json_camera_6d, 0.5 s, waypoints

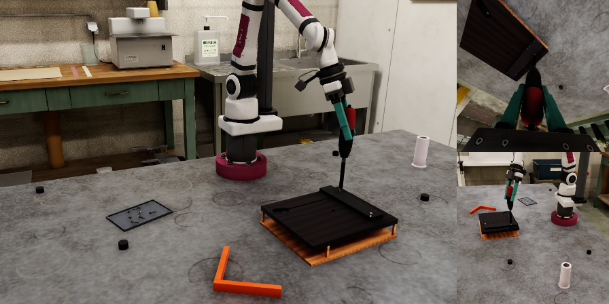R 305 -48 1053, 34 93 16, 43 -31 85, 34. Camera 537, 0 -94 -34
{"arm": {"position": [0.305, -0.048, 1.053], "rotation": [-0.836, 0.213, 0.506, 0.434, -0.308, 0.847], "gripper": 0.034}}

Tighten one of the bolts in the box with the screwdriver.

{"arm": {"position": [0.305, -0.043, 1.055], "rotation": [-0.836, 0.214, 0.506, 0.434, -0.307, 0.847], "gripper": 0.000}}
